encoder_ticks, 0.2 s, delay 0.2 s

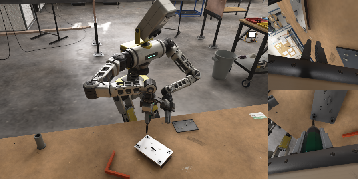R joints 81 67 -76 117 90 -97 18, 387 -282 179, 1 1 -100, 53 -85 0, 35. L joints 53 16 -92 109 -3 -57 -57, 413 -130 82, 64 -60 -47, 12 69 -71, 12. Torso joints 374. Base. Camera 944 -883 925, -62 55 -57, 65 76 2
2974,2807,1185,3379,3067,949,2251,35,2651,2227,1000,3288,2018,1405,1395,12,374,0,0,2048

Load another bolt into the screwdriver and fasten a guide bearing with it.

3008,2816,1136,3380,3072,971,2247,25,2624,2211,1128,3274,2236,1313,1545,12,368,0,0,2048
